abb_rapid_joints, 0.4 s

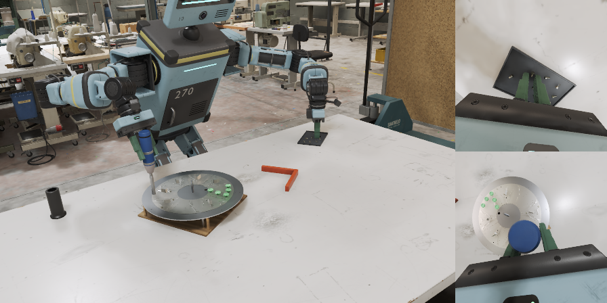R joints 118 88 -81 113 -100 69 -153, 508 -483 187, 50 0 -86, 0 -100 -1, 34. L joints 105 53 -86 96 -100 82 85, 531 314 15, 1 0 -100, 66 -75 0, 12. Torso joints 358. Base. Camera 1489 -1026 645, -69 60 -39, 67 74 -6
T_ROB_R: MoveAbsJ [117.9,88.2,-80.6,112.7,-100.2,68.9,-153.5], vmax, fine, tool0;
T_ROB_R: g_MoveTo 34.0;
T_ROB_L: MoveAbsJ [104.7,53.3,-86.2,96.1,-100.4,82.1,85.0], vmax, fine, tool0;
T_ROB_L: g_MoveTo 11.6;
Set_torso [357.9];
Set_base [0.0,0.0,0.0];

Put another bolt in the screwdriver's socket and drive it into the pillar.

T_ROB_R: MoveAbsJ [118.2,87.7,-80.2,112.6,-100.3,69.8,-153.2], vmax, fine, tool0;
T_ROB_R: g_MoveTo 0.0;
T_ROB_L: MoveAbsJ [104.6,53.3,-86.2,96.1,-100.5,82.0,84.9], vmax, fine, tool0;
T_ROB_L: g_MoveTo 6.6;
Set_base [-0.1,0.0,0.0];
